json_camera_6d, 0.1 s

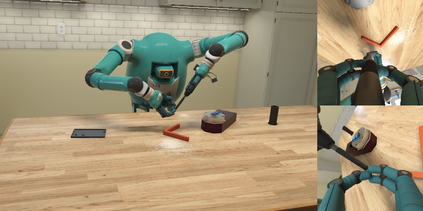R 75 28 1488, 77 52 37, -29 80 -52, 0, tips 0 -5 129, 12 5 130, -12 4 130. L 140 -64 1474, -56 82 8, -6 6 -100, 19, tips 0 20 129, 12 -17 131, -12 -15 130. Base. Camera 527, 4 -96 -28
{"right": {"position": [0.075, 0.028, 1.488], "rotation": [0.570, -0.291, -0.769, -0.289, 0.805, -0.518], "gripper": 0.000, "thumb": [0.000, -0.005, 0.129], "index": [0.012, 0.005, 0.130], "middle": [-0.012, 0.004, 0.130]}, "left": {"position": [0.140, -0.064, 1.474], "rotation": [0.825, 0.566, -0.011, -0.057, 0.064, -0.996], "gripper": 0.019, "thumb": [0.000, 0.020, 0.129], "index": [0.012, -0.017, 0.131], "middle": [-0.012, -0.015, 0.130]}, "base": [0.000, 0.000, 0.000]}

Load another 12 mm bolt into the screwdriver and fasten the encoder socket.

{"right": {"position": [0.076, 0.027, 1.488], "rotation": [0.570, -0.291, -0.768, -0.288, 0.805, -0.519], "gripper": 0.000, "thumb": [0.000, -0.004, 0.128], "index": [0.012, 0.003, 0.129], "middle": [-0.012, 0.003, 0.129]}, "left": {"position": [0.142, -0.067, 1.473], "rotation": [0.822, 0.570, -0.021, -0.065, 0.058, -0.996], "gripper": 0.004, "thumb": [0.000, 0.006, 0.121], "index": [0.012, -0.003, 0.123], "middle": [-0.012, -0.007, 0.127]}, "base": [0.000, 0.000, 0.000]}
